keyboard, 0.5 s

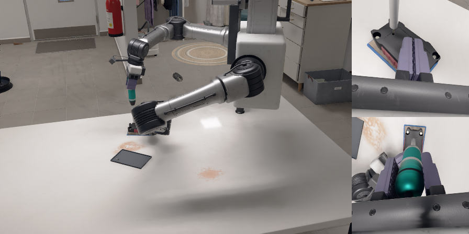R -216 705 1666, -26 97 -6, -20 1 98, 32. L -167 891 1645, -54 34 77, 82 0 57, 1. Base. Camera 948, -1 46 89, 100 2 0

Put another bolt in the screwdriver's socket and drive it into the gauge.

R> f4 w1 x32 L> z4
